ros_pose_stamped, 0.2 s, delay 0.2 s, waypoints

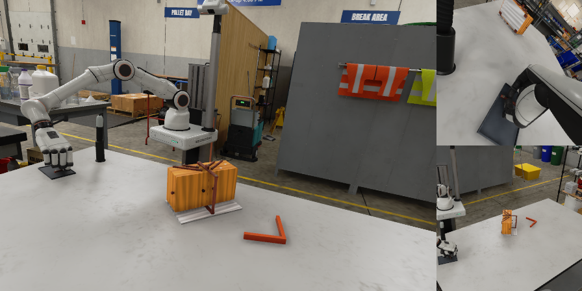R 697 -78 8, 0 0 -100, -3 100 0, 0, tips 24 53 155, 26 77 157, 9 62 97, -14 58 87, -30 57 79. Base. Camera 1173 1024 503, -81 -51 -30, -56 82 10
pose: {position: {x: 0.6968, y: -0.0777, z: 0.0075}, orientation: {x: -0.014, y: 1.000, z: 0.000, w: 0.001}}
gripper: {position: 0.0000}
thumb: {thumb_x: 0.0243, thumb_y: 0.0534, thumb_z: 0.1547}
index: {index_x: 0.0262, index_y: 0.0768, index_z: 0.1569}
middle: {middle_x: 0.0093, middle_y: 0.0619, middle_z: 0.0975}
ring: {ring_x: -0.0143, ring_y: 0.0579, ring_z: 0.0867}
little: {little_x: -0.0304, little_y: 0.0569, little_z: 0.0786}
base: {forward: 0.0000, left: 0.0000, turn_left: 0.000}

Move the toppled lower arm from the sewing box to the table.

pose: {position: {x: 0.6968, y: -0.0777, z: 0.0155}, orientation: {x: -0.014, y: 1.000, z: 0.000, w: 0.001}}
thumb: {thumb_x: 0.0243, thumb_y: 0.0554, thumb_z: 0.1538}
index: {index_x: 0.0262, index_y: 0.0744, index_z: 0.1556}
middle: {middle_x: 0.0093, middle_y: 0.0619, middle_z: 0.0974}
ring: {ring_x: -0.0143, ring_y: 0.0589, ring_z: 0.0859}
little: {little_x: -0.0302, little_y: 0.0569, little_z: 0.0785}
base: {forward: 0.0000, left: 0.0001, turn_left: 0.000}
